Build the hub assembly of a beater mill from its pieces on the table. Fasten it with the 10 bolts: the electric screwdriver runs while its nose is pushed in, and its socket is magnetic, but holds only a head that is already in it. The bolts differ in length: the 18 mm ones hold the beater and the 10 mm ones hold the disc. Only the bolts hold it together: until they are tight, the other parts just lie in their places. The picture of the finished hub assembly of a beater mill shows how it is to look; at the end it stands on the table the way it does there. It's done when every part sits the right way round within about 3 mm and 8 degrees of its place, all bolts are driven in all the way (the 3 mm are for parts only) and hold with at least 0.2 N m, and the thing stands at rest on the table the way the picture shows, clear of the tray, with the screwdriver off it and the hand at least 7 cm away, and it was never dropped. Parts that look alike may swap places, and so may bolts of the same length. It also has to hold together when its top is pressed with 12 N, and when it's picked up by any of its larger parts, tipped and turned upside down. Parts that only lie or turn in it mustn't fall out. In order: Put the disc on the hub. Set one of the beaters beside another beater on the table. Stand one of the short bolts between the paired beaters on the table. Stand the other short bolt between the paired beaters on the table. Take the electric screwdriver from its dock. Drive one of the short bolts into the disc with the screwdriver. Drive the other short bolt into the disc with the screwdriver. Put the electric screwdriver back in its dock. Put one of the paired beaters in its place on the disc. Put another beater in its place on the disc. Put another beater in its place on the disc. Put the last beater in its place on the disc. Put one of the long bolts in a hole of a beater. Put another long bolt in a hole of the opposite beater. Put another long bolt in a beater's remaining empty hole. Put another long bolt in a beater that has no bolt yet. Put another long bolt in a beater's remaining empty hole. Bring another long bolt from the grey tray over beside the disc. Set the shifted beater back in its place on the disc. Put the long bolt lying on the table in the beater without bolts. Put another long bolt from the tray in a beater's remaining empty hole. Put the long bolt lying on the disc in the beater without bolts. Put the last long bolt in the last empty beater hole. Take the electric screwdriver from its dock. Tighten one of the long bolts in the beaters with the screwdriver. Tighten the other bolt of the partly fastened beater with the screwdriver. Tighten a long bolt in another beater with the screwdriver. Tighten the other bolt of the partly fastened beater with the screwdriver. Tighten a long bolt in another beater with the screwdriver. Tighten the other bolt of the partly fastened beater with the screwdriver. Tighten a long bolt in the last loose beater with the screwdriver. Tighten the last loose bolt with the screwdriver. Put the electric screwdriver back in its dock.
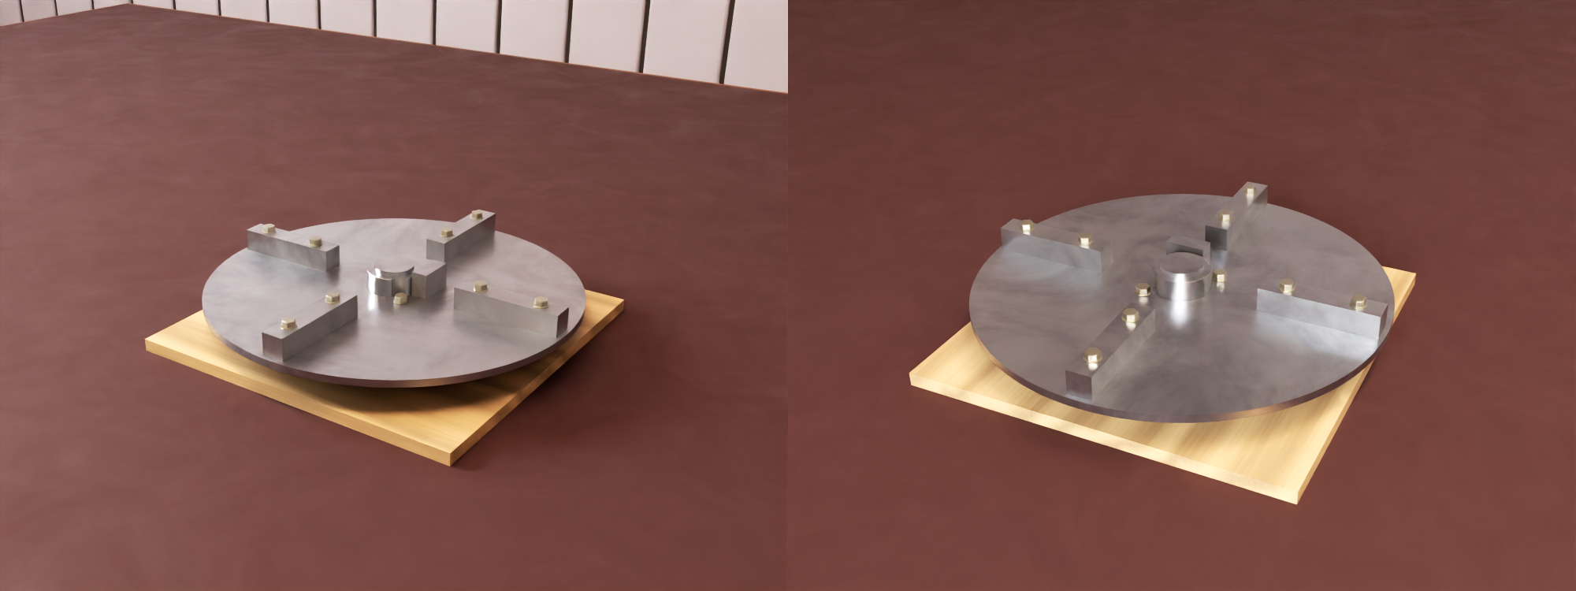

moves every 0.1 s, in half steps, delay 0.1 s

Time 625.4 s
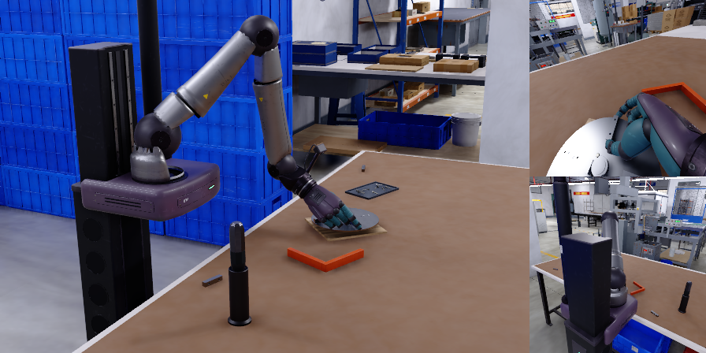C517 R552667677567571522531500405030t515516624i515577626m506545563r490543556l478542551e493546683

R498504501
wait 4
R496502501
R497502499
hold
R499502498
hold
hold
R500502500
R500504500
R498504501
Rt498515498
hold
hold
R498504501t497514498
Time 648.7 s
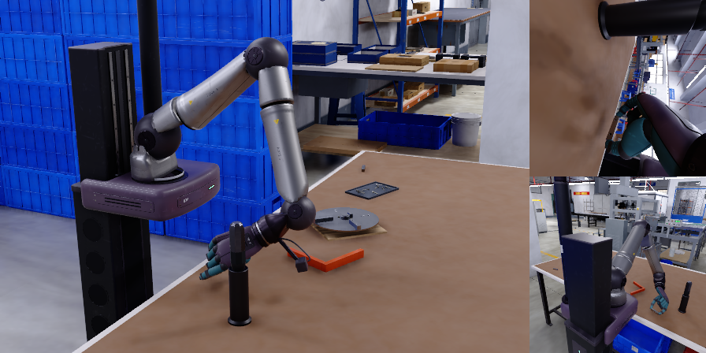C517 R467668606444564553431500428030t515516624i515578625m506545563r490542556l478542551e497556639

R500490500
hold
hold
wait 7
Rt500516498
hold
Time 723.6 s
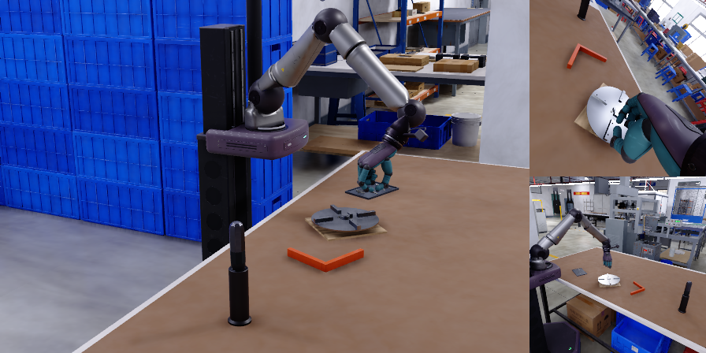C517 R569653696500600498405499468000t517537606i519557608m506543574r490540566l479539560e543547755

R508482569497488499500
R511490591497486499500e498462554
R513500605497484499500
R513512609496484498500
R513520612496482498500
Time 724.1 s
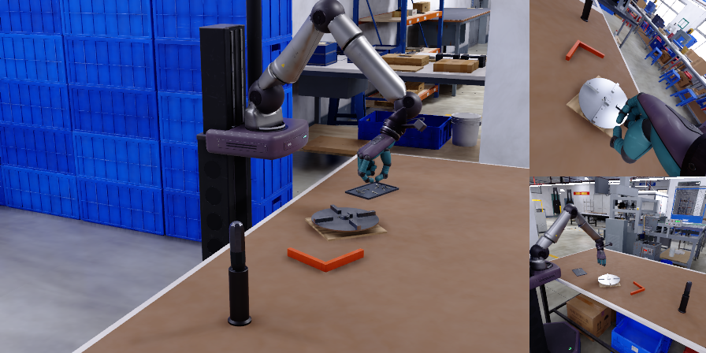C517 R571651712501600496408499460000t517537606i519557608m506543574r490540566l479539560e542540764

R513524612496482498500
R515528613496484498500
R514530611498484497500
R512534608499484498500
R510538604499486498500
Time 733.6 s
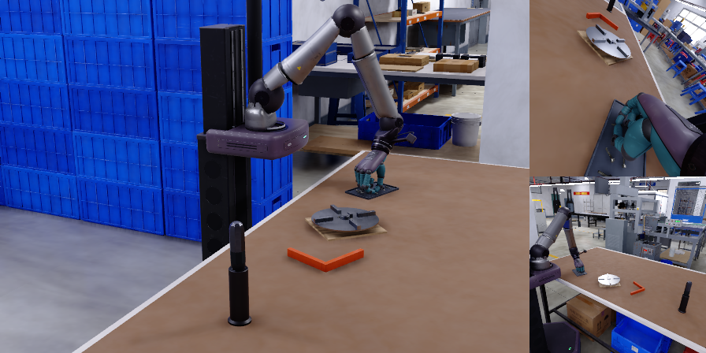C517 R579676762506599491423499436000t517540607i519553608m506543574r490540566l479539560e559546783

Rm500500498r500500498l500500498
R499500498m500500497
R499496498t501502499i500498499r500501498
R497492499m500500498l500500499
R497490499
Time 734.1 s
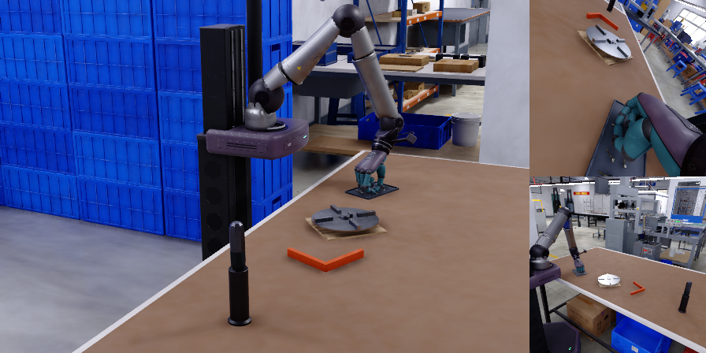C517 R579676762506599491423499436000t517540606i519553608m507543572r490540564l479539558e559546783

R497486499t500501500
R497480499
R497474499
R497470499
R497476499
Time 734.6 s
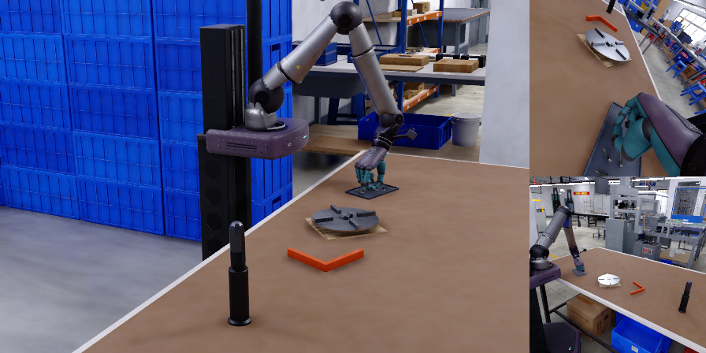C517 R579673762506599491423499436000t517540606i519553608m507544571r490541563l479539557e557543784

hold
hold
hold
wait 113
R497496499
R495490496501498502500
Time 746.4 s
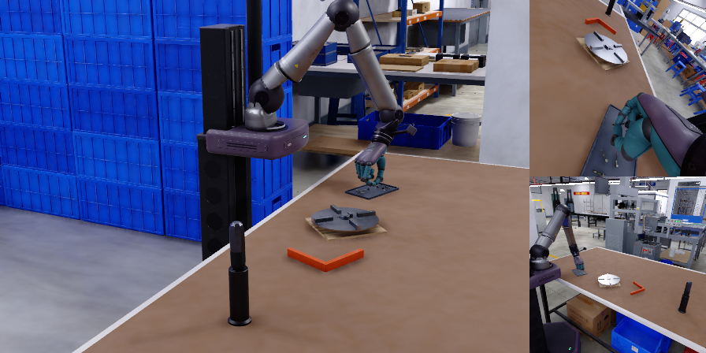C517 R579670762506599491423499436000t517540606i519553608m507544571r490541563l479539557e555542784

R492482491502496503500
R487472480502492511500
R480464470504486517500
R476462461505482526500
R472466454507478529500
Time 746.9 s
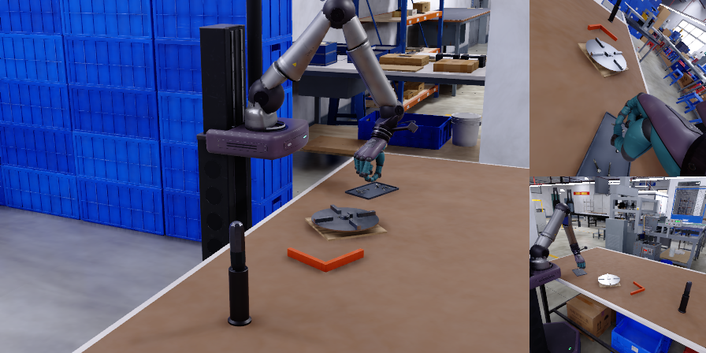C517 R577665759499600493427495431000t517540606i519553608m507544571r490541563l479539557e552539782

R470472452508478533500
R469476451508478533500
R468478449509480535500e500504486
R467480450511480534500
R467482450512480535500
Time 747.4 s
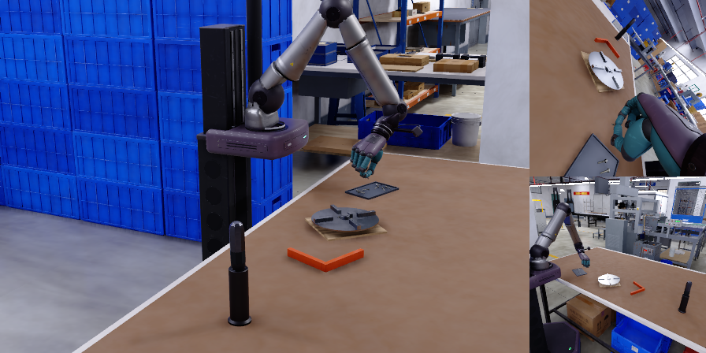C517 R569659748475597498443483420000t517540606i519553608m507544571r490541563l479539557e549538778

R465484449512482535500
R467484450513482534500
R467484450515484536500
R466488453516486535500
R466490453516488535500
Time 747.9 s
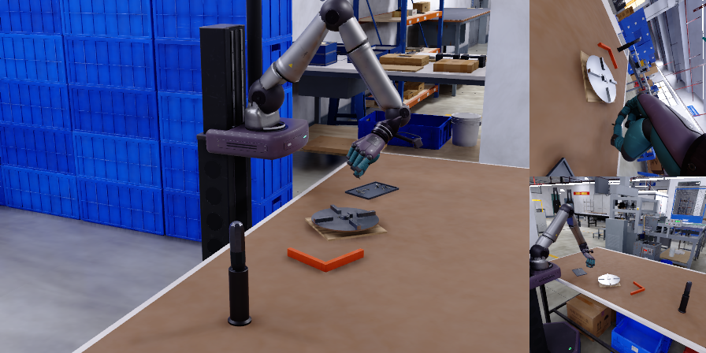C517 R561655737449586503460479411000t517540606i519553608m507544571r490541563l479539557e549540774

R465492451516488535500
R462494451517488537500
R462494451520490537500
R463496452520492537500
R465498451522494536500
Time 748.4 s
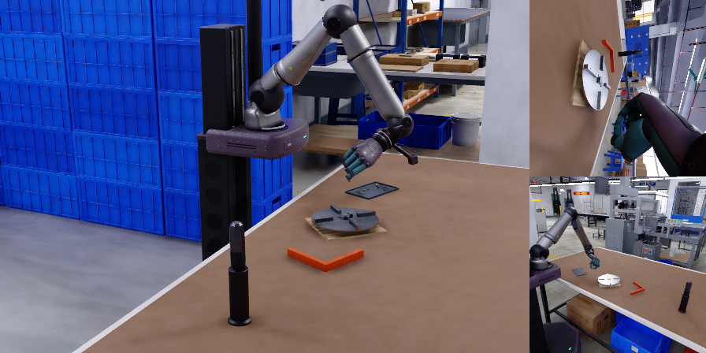C517 R553653727427568509473483405000t517540606i519553608m507544571r490541563l479539557e551545767

R464504450521496534500
R465508449522496533500
R465512451521498532500
R468518456519498528500
R473526463516500523500
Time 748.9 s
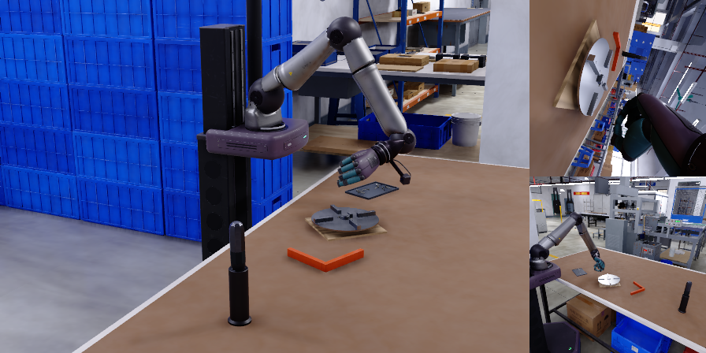C517 R545653716412544516479493403000t517540606i519553608m507544571r490541563l479539557e553553759

R482532476
R489534488504500507500
R493532497
R497528499
R497522499
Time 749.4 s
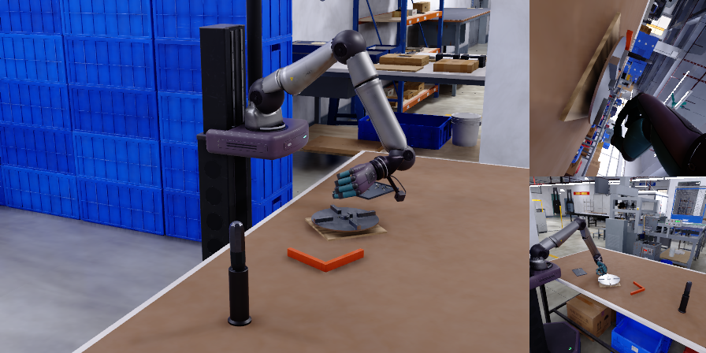C517 R541660712408535519479497402000t517540606i519553608m507544571r490541563l479539557e556562753

R499514498
hold
R500502500
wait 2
R498500501
hold
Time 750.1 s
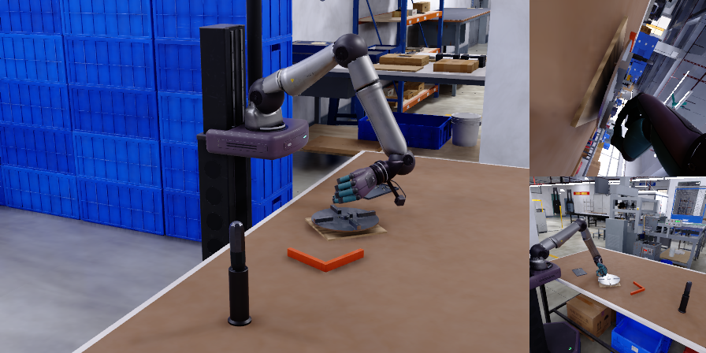C517 R542663711408536518479497402000t517540606i519553608m507544571r490541563l479539557e557565752

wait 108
R498496501
R498488501
R498476501
R499456503
R499440503e485456520
R498430501
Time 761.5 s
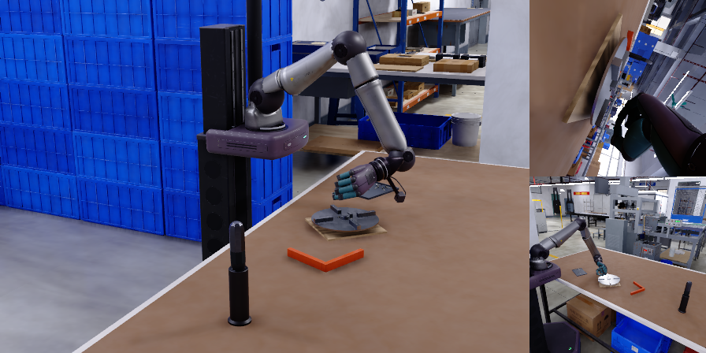C517 R542659712408536518479497402000t517540606i519553608m507544571r490541563l479539557e556562753

R498434501
R497444499
R500456500
R498464501
R498470501
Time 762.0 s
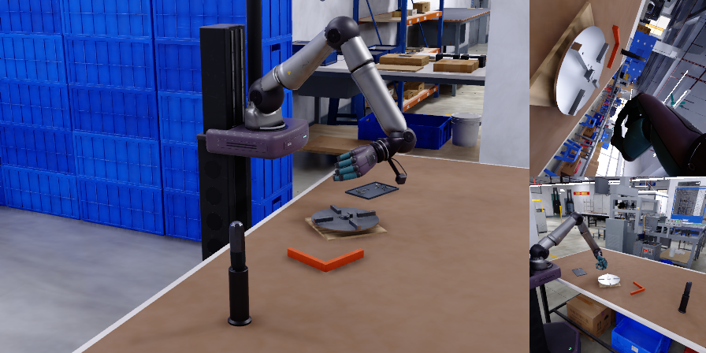C517 R542646712408536518479497402000t517540606i519553608m507544571r490541563l479539557e552552757

R498476501
R498484501
hold
hold
hold
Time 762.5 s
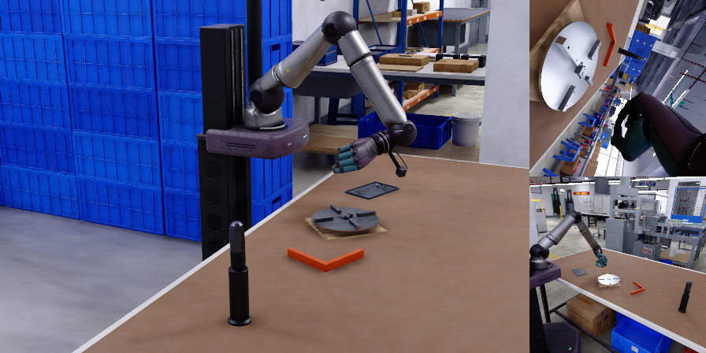C517 R542641712408536518479497402000t517540606i519553608m507544571r490541563l479539557e550549759

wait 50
R497508499
R497530499
R499552498
R500568500
R500572500
R499570503
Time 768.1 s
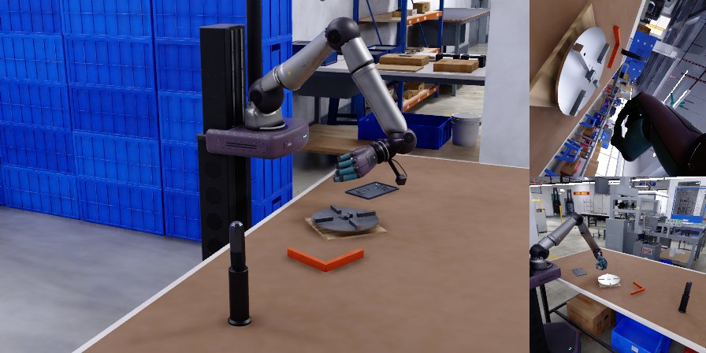C517 R542649712408535518479497402000t517540606i519553608m507544571r490541563l479539557e553555756

R499560503
R499544503
R498530501
R498518501
R497510499
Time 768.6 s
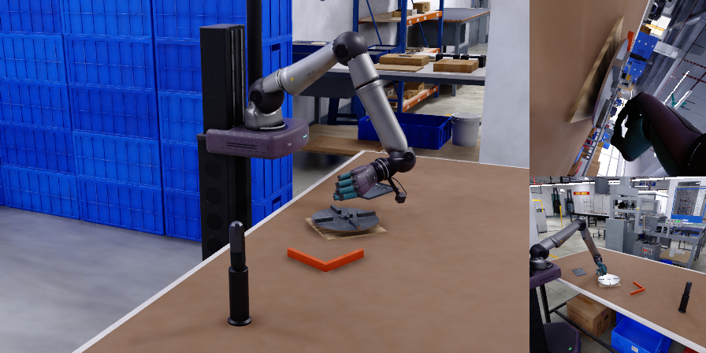C517 R542661712408535518479497402000t517540606i519553608m507544571r490541563l479539557e557564753

hold
hold
R498500501
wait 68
R498504501
R498508501
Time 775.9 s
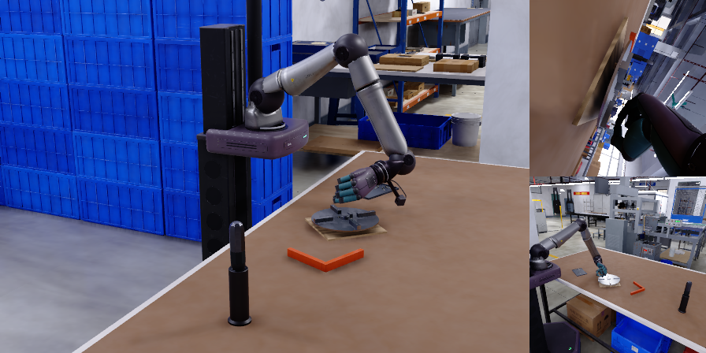C517 R542663712408536518479497402000t517540606i519553608m507544571r490541563l479539557e558565753

R498510501
hold
R498504501
hold
R498502501
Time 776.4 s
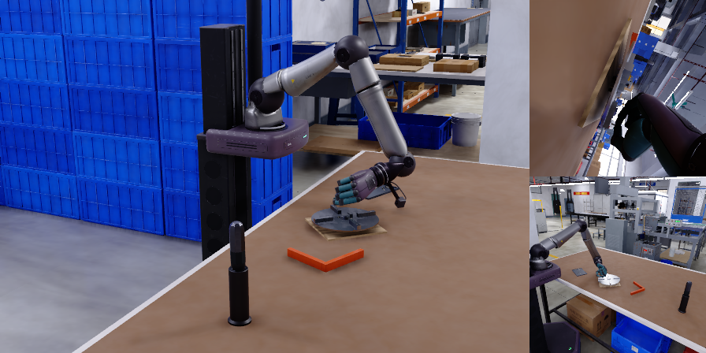C517 R542664712408536518479497402000t517540606i519553608m507544571r490541563l479539557e558566752

hold
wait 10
R497500499
R496500498
hold
hold
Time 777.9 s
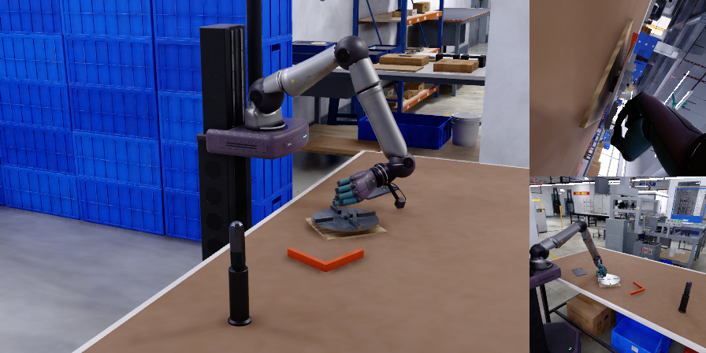C517 R542665712408536518479497402000t517540606i519553608m507544571r490541563l479539557e558566752

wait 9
R499502503
R501508504
R501510504
R498506501
R497502499
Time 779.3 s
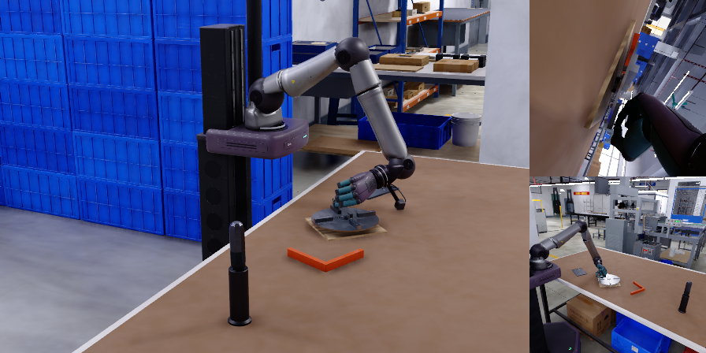C517 R542666712408535518479497402000t517540606i519552607m507544571r490541563l478539557e559567752

hold
hold
hold
hold
hold
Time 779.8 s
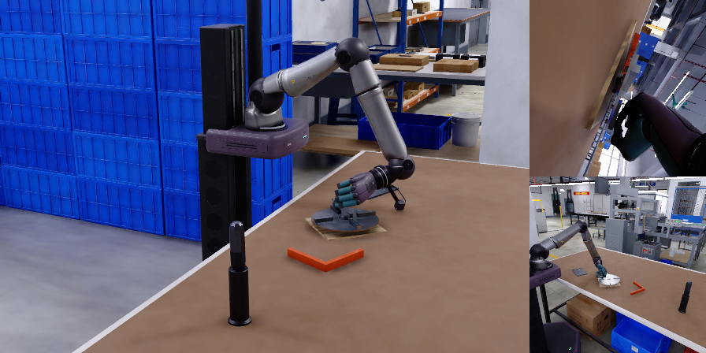C517 R542666712408536518479497402000t517540606i519551607m507543571r490541563l479539557e559567752

hold
hold
hold
hold
hold
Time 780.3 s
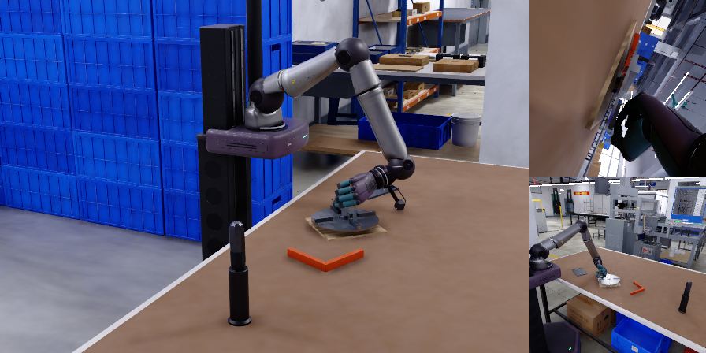C517 R542666712408536518479497402000t517540606i519551607m507543571r490541563l479539557e559567752

hold
hold
hold
hold
hold
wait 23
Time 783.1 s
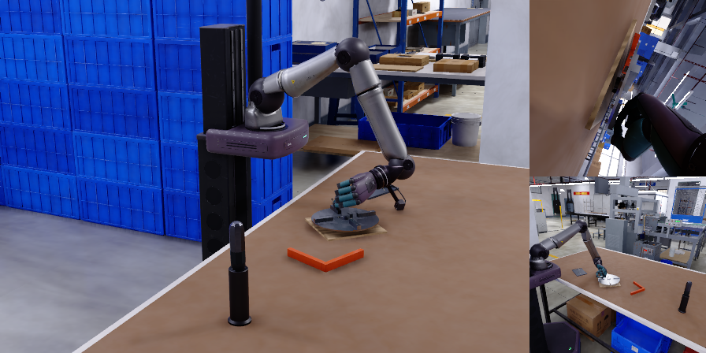C517 R542666712408536518479497402000t517540606i519551607m507543571r490541563l479539557e559567752

hold
hold
hold
hold
hold
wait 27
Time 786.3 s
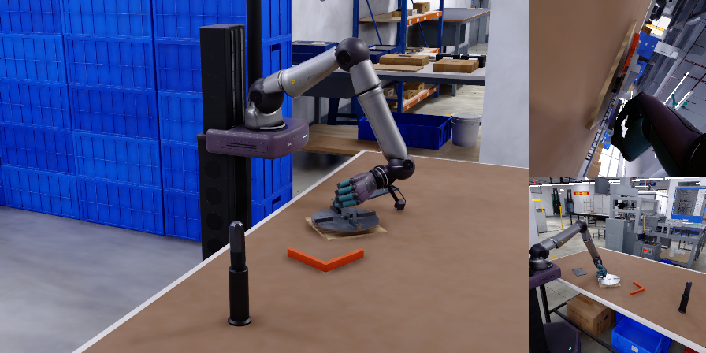C517 R542666712408536518479497402000t517540606i519551607m507543571r490541563l479539557e559567752

hold
hold
hold
hold
hold
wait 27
